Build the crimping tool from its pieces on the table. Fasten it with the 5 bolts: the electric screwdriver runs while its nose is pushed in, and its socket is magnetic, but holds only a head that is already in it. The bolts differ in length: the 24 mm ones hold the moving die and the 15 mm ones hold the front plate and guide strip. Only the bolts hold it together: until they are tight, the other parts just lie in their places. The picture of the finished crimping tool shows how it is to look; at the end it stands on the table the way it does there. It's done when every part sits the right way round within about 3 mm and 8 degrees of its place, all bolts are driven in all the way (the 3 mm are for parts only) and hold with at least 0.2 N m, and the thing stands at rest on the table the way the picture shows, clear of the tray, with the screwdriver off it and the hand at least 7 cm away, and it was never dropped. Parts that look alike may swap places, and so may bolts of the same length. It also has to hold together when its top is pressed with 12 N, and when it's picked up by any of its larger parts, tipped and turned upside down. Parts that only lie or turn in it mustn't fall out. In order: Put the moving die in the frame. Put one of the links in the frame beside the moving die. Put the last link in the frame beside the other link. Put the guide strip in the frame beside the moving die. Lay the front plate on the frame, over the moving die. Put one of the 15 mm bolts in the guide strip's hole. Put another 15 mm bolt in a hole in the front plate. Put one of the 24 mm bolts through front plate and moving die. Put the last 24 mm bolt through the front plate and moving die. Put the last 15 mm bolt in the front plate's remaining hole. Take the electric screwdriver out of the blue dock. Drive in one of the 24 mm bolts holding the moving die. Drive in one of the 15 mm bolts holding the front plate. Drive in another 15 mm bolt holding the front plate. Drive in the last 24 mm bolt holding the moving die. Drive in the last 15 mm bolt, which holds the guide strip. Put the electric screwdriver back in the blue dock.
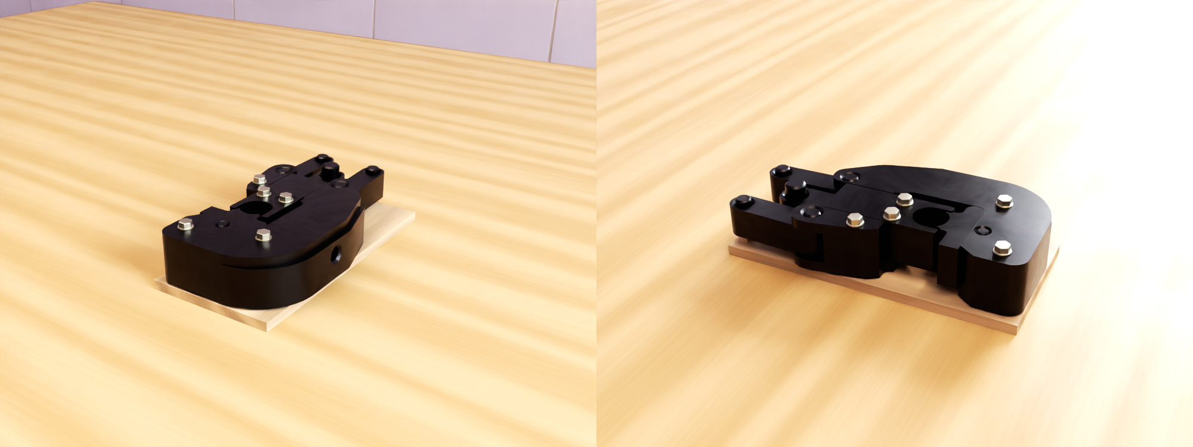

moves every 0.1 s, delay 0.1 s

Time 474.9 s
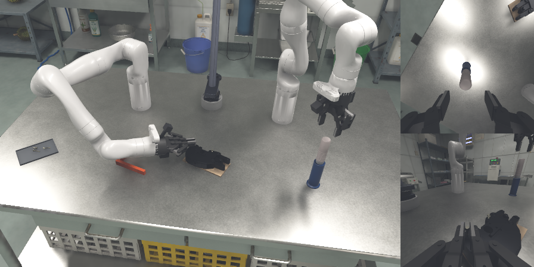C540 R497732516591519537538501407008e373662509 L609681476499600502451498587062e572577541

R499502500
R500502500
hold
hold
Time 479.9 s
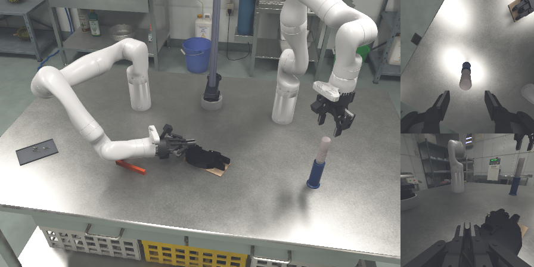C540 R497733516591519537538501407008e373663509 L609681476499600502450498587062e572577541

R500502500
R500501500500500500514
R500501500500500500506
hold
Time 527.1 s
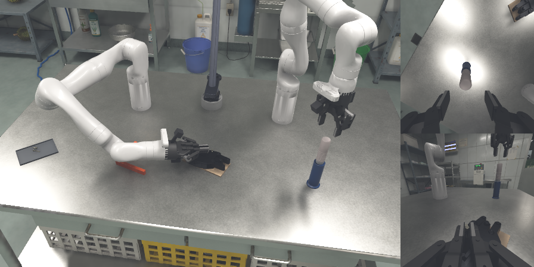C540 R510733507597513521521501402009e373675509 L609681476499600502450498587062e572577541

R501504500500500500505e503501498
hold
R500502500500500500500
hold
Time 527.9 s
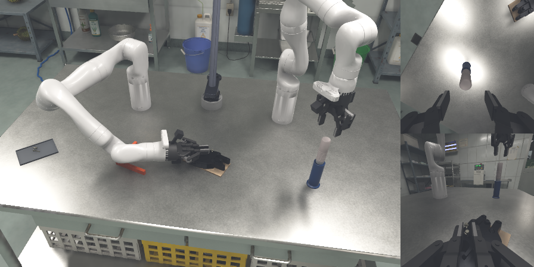C540 R510733507597513521521501402014e373675509 L609681476499600502451498587062e572577541

R493487498
R486482497500500501500
R480480498500500502500
R470480499500501505500
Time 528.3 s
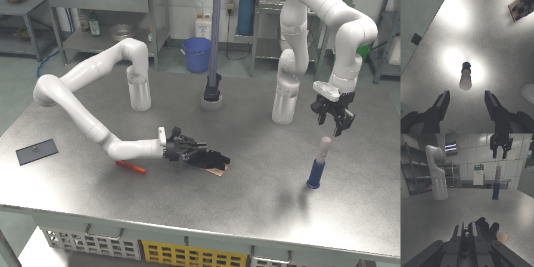C540 R506728506597514521521501402014e370666511 L609681476499600502451498587062e572577541

R462482502501501507500
R454484502501501511500
R450487504501501513518e494433529
R448488505501502515500
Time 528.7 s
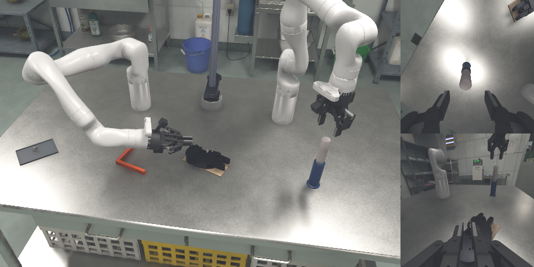C540 R489720506595526519519505402014e364643522 L609681476499600502450498587062e572577541

R447490506502502515500
R447491505501502515500
R445493504501503516500
R444494504501503516500
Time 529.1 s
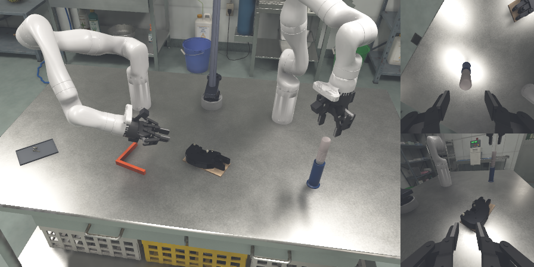C540 R467716508588545515513509401032e365619537 L609681476499600502450498587062e572577541

R444495505501503516500
R444497505501503515500
R445497506500503515500
R444499505500504516500
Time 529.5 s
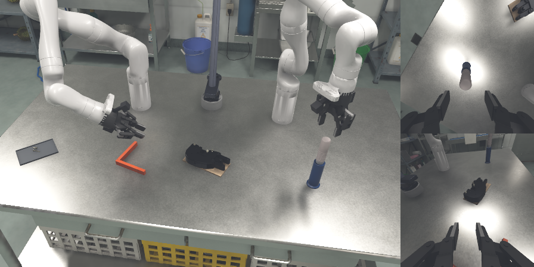C540 R444715510577563511505512401032e369603551 L609681476499600502450498587062e572577541

R444499505500504516500
R443501505500505516500e518477519
R443502506500505516500
R443503505499505515500
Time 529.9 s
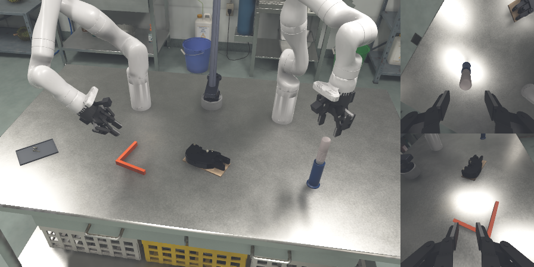C540 R420714512561579506495511401032e376593560 L609681476499600502450498587062e572577541

R444503505499505515500
R445504504499505515500
R444505504499505516500
R443508505498506515500
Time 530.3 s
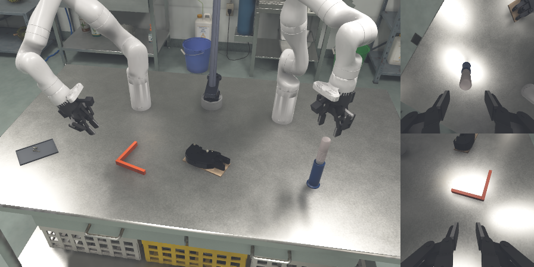C540 R397716514544590500486507401032e380588566 L609681476499600502450498587062e572577541

R444508504498506515500
R444510505498506515500
R445509505497506515500
R445510506496506515500
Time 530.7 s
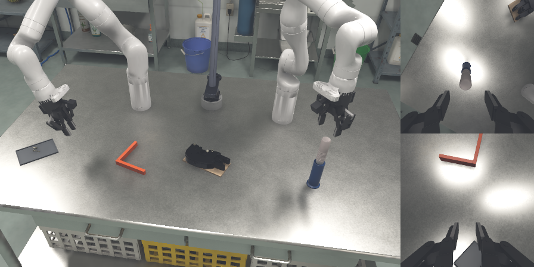C540 R373719515524597494476500403032e380587569 L609681476499600502450498587062e572577541

R447511505496506515500
R449513504497506514500
R451515504497506513500
R458515503496505511500
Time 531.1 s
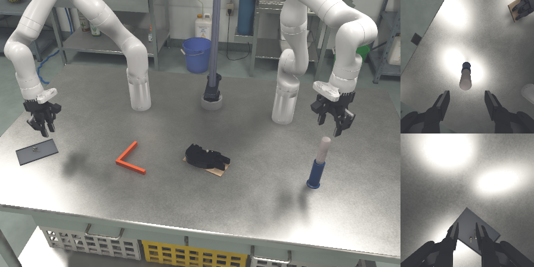C540 R351724517504599488469490406032e379588569 L609681476499600502450498587062e572577541

R468515503497504509500
R480513502498502506500
R490511500499501504500
R497507500
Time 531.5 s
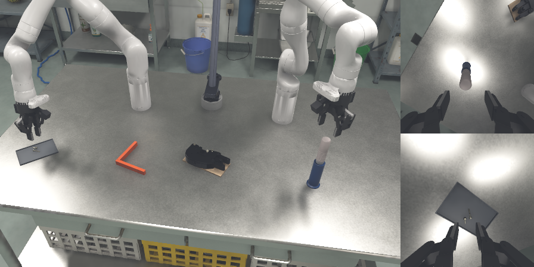C540 R338730518493598484466482408032e376590569 L609681476499600502450498587062e572577541

hold
hold
hold
hold
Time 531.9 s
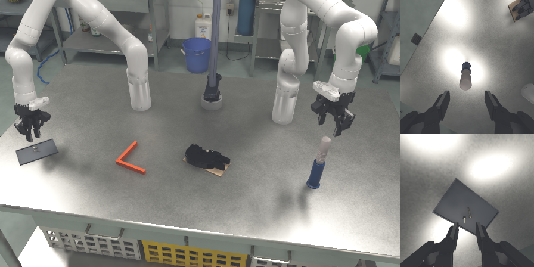C540 R338731518492598484466482408032e376590568 L609681476499600502450498587062e572577541

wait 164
R500500500500500500484
R501502498501499500500
R501504497503497499500
R503509494505494498500
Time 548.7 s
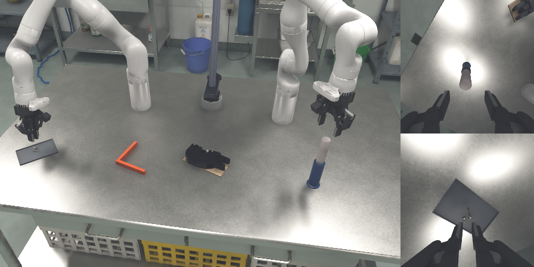C540 R339732517493599485468484407016e375591566 L609681476499600502450498587062e572577541

R504513492508492498500
R506516490509490498500
R505518491508490498500
R503517494506493498500
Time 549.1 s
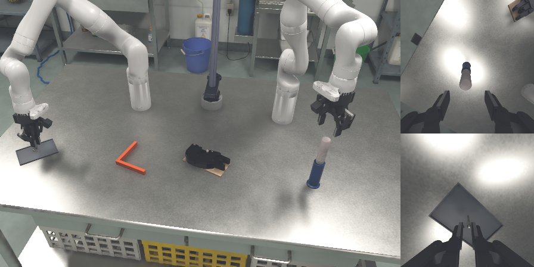C540 R340738514497600496480495402016e372597557 L609681476499600502451498587062e572577541

R503515496504496498500e496512482
R501510498502498500500
R500507499
hold
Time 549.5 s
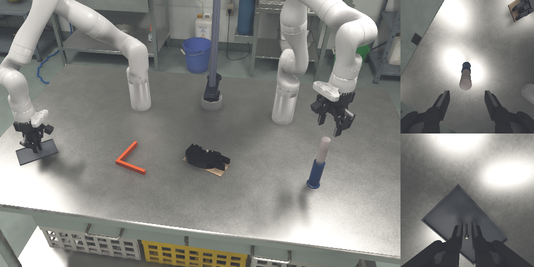C540 R341742513498600499484499401016e371601552 L609681476499600502450498587062e572577541

hold
R500500500500500500484
R500500500
hold
hold
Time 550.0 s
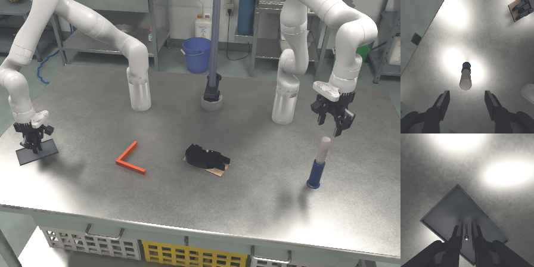C540 R341743513498600499484499401006e371601552 L609681476499600502451498587062e572577541

hold
hold
hold
hold
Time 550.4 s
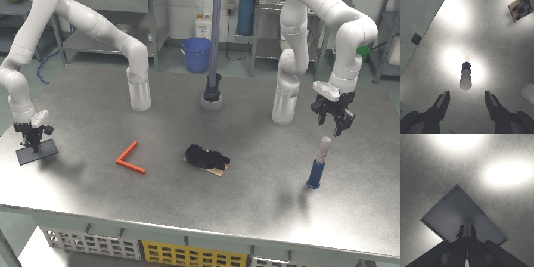C540 R341742513498600499484499401000e372600552 L609681476499600502451498587062e572577541

R500500500500500500500
hold
hold
hold
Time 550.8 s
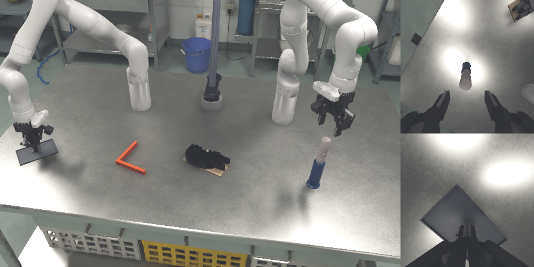C540 R341742513498600499484499401000e372600552 L609681476499600502450498587062e572577541

hold
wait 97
R500499500
R500497500500500500517
R500495500
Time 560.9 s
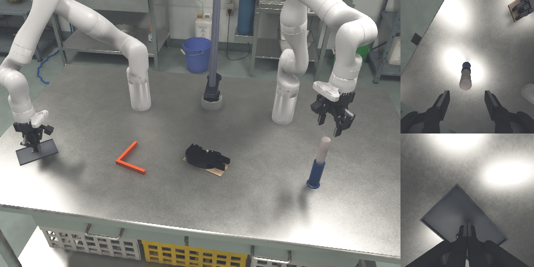C540 R341742513498600499484499401000e372600552 L609681476499600502451498587062e572577541

R500494499
R500495499
R499496499
hold
